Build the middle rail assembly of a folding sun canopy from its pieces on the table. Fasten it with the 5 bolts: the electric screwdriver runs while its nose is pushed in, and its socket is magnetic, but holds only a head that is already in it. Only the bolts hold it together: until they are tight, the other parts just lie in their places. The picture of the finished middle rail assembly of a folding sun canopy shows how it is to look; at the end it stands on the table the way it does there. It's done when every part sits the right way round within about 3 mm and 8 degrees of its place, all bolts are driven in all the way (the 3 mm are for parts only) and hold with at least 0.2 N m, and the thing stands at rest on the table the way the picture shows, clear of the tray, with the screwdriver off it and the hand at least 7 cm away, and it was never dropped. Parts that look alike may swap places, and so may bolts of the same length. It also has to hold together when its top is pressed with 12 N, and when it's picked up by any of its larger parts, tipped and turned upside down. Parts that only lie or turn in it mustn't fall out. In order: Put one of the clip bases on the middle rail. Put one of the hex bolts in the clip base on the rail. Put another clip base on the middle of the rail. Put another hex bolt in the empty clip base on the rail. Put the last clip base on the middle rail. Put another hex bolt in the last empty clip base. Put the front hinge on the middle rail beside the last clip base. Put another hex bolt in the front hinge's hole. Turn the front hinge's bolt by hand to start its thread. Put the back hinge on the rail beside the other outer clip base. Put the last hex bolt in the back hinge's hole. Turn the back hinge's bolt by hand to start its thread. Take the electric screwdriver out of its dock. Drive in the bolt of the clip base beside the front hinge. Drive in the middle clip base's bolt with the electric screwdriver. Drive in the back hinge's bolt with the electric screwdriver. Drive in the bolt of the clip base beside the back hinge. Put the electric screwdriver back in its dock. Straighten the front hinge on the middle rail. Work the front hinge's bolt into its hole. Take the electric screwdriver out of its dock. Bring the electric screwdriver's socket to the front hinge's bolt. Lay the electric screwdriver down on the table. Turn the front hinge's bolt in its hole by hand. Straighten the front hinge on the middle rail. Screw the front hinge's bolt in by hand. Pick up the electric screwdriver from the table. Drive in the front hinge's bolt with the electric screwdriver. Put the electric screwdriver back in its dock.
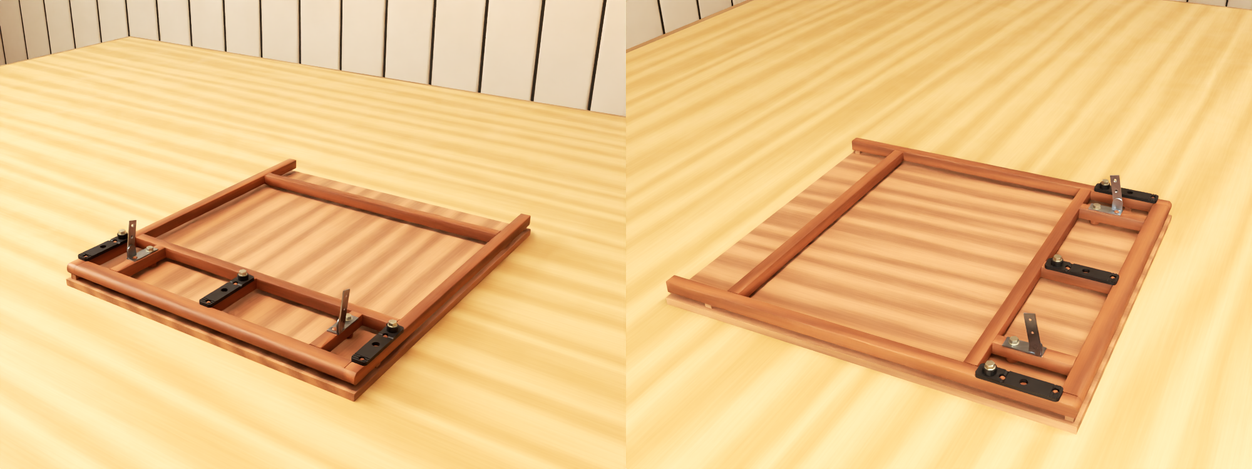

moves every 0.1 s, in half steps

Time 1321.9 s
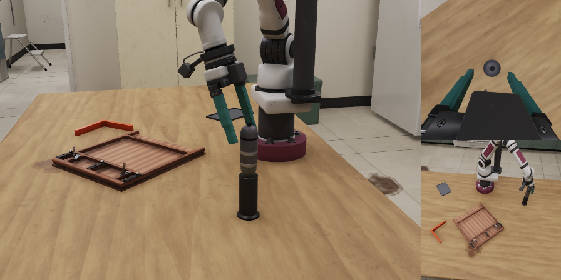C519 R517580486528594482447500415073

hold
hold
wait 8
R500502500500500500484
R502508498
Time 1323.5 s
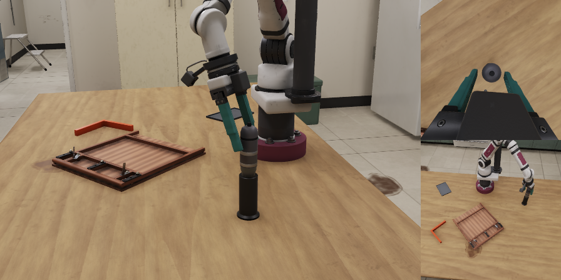C519 R519585484528594482447499415057

R510536494
R509530496
R507524495
R505516497
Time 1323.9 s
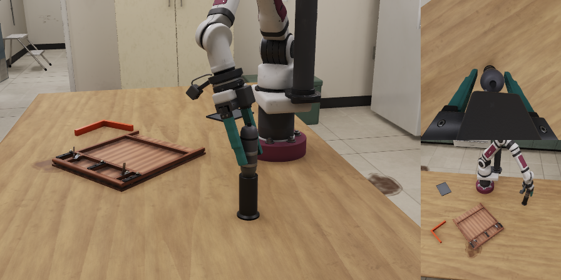C519 R521592483528594482447499415057

R503510497
hold
hold
R500498500500500500460
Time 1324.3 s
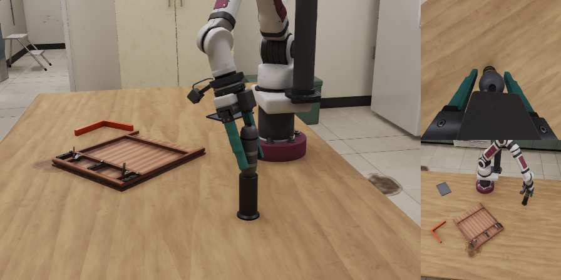C519 R521593483527594482447499415057

R500500500500500500460
R500500500500500500460
R500500500500500500461
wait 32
R500496500
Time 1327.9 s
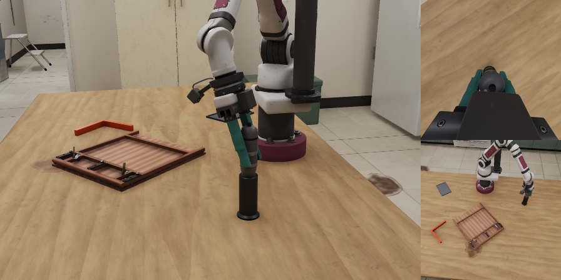C519 R521593483527594482447499415036

R500492500
R500478500500500498500
R502462500
R500444500
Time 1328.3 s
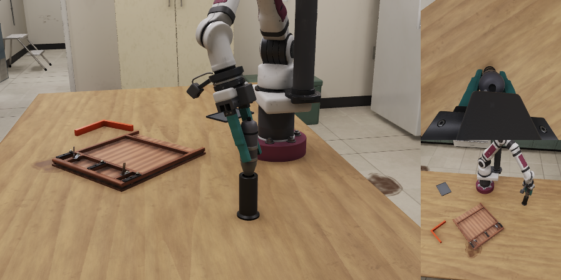C519 R521589483528594482447499415036

R500430498
R498418498
R498412498
R498416500501504496500
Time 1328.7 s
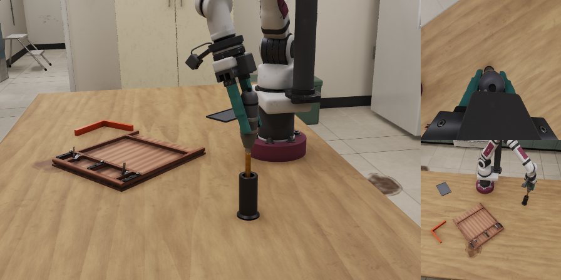C519 R521573483528594482447499415036

R498430500504512491500
R494456499510526484500
R488484499514540474500
R482508498520554468500
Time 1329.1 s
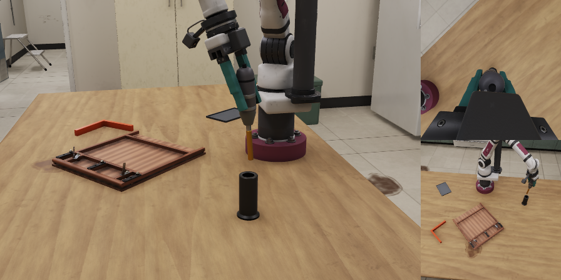C519 R520563482535592482434511426036

R478524499525562463500
R476534499527566461500
R476538497527568461500
R476538497530568460500
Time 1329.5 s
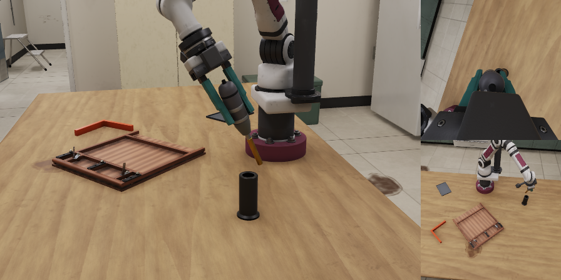C519 R515570482551583478416543467036

R476536497530566460500
R475534494532564460500
R475534494532564458500
R472536496533564456500
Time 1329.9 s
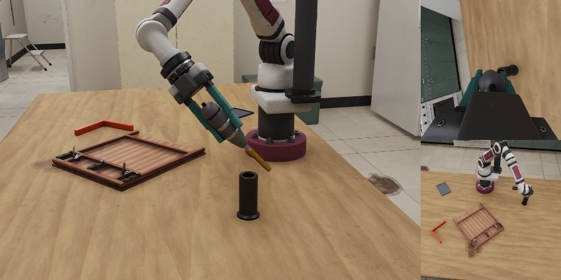C519 R511578481562572468430569518036

R472536496533562456500
R472536496533562456500
R472536496533560454500
R472538496533560452500
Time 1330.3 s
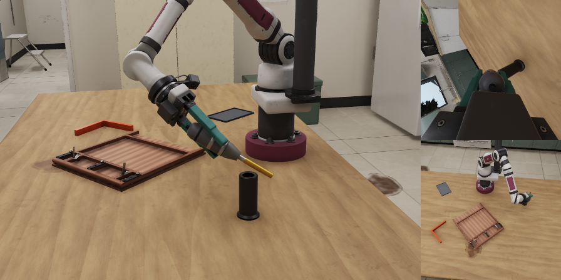C519 R505585480567559454472576559036

R470540495533558452500
R468540495532558452500
R468540495530558449500
R470540495530556447500
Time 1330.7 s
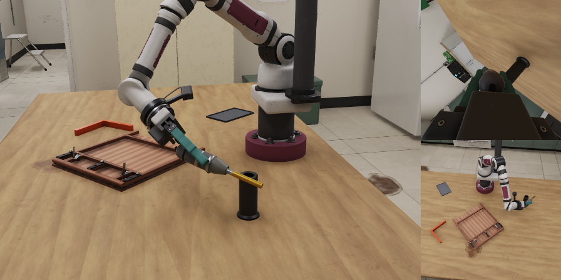C519 R499594478563547439528560575036

R468540495531554446500
R466542494529554445500
R467542492527552447500
R471544493523548452500
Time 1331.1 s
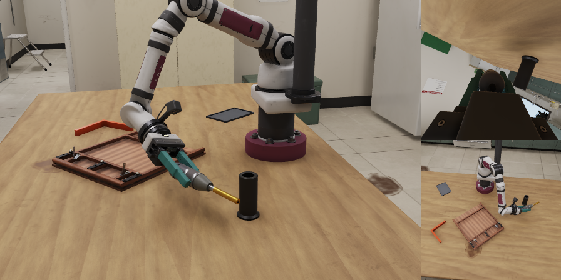C519 R492603477554538425573524564036

R477548495517538461500
R484550496513526472500
R492546498508516483500
R498536500
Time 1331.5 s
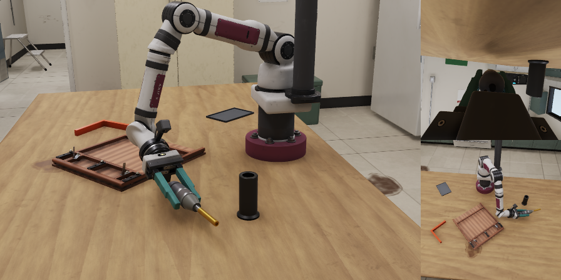C519 R488613476545535418588501548036

R500524502
R500514502
R500506502500500500500
R500500500
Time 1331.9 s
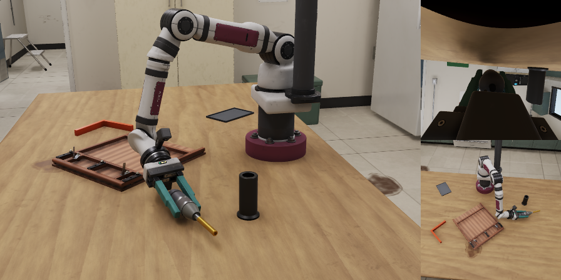C519 R488617476545535418588500548036

hold
hold
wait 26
R500502500
R500506502
